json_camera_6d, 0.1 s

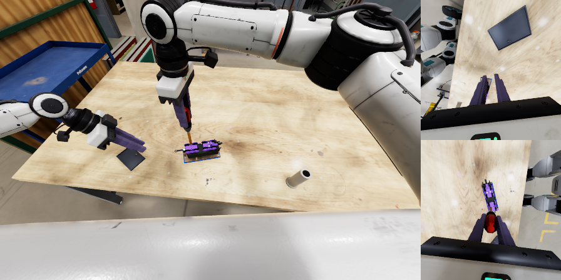R -81 -68 463, 0 56 83, -22 81 -55, 30. L -268 24 542, 47 41 78, -46 -64 62, 22. Base. Head -2 56. Camera 587, 0 -56 -83
{"right": {"position": [-0.081, -0.068, 0.463], "rotation": [0.975, 0.181, -0.126, -0.220, 0.807, -0.548], "gripper": 0.030}, "left": {"position": [-0.268, 0.024, 0.542], "rotation": [-0.750, 0.652, 0.109, -0.463, -0.635, 0.618], "gripper": 0.022}, "base": [0.000, 0.000, 0.000], "head": [-0.036, 0.978]}

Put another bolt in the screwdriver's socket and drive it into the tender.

{"right": {"position": [-0.081, -0.068, 0.462], "rotation": [0.975, 0.181, -0.126, -0.220, 0.807, -0.548], "gripper": 0.020}, "left": {"position": [-0.287, 0.028, 0.559], "rotation": [-0.747, 0.664, -0.028, -0.557, -0.603, 0.571], "gripper": 0.022}, "base": [0.000, 0.000, 0.000], "head": [-0.036, 0.978]}
